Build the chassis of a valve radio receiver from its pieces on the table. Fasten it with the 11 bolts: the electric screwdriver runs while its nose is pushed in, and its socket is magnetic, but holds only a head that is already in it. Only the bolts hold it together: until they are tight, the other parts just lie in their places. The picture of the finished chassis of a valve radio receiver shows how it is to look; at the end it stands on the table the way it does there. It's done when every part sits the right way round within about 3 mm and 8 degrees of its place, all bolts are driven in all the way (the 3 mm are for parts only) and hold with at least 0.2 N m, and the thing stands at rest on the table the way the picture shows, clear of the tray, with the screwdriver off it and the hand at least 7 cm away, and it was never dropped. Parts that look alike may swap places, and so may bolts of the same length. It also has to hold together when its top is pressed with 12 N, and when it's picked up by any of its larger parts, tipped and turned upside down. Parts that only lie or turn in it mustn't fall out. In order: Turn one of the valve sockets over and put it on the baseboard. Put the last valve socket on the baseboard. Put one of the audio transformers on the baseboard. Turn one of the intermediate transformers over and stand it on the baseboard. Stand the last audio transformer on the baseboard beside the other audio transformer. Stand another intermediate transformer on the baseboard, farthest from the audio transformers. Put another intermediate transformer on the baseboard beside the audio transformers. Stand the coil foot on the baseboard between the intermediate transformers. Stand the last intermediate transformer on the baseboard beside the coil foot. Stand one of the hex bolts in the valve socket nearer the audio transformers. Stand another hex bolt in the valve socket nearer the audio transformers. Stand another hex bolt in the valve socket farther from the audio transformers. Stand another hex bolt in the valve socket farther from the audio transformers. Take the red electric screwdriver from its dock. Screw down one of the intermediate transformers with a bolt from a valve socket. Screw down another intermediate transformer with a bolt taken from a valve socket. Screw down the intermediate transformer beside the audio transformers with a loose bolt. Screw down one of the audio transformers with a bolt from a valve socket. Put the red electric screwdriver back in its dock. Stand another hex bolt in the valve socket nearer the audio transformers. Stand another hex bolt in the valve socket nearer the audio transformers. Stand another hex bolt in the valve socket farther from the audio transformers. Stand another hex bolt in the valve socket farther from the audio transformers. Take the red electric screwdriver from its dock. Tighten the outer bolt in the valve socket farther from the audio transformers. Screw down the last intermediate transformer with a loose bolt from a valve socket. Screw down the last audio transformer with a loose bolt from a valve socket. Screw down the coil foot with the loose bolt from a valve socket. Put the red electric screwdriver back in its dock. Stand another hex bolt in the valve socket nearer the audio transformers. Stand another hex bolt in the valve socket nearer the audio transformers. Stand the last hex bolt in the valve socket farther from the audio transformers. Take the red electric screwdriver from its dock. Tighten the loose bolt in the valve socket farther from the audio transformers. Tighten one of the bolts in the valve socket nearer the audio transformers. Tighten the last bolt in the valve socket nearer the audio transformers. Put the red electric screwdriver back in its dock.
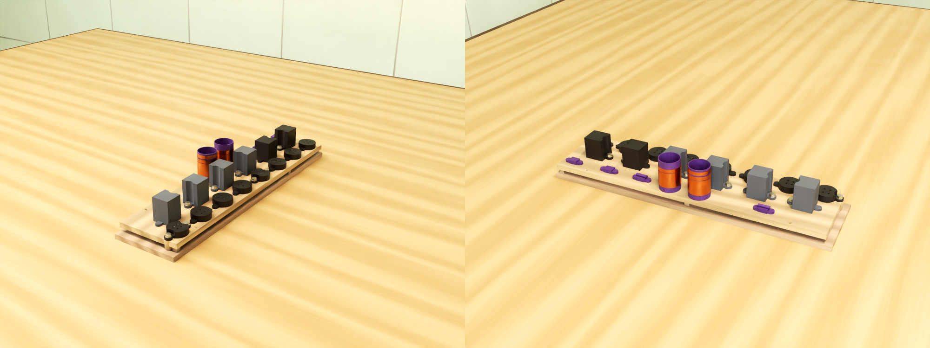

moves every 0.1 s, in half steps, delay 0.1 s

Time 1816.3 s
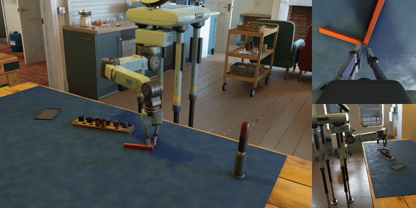C522 R499667549500600500597499524013e445605622

R505500503498412501500e499512498
R506502505500412500500
R504502505500412500500
R504502505499416498500
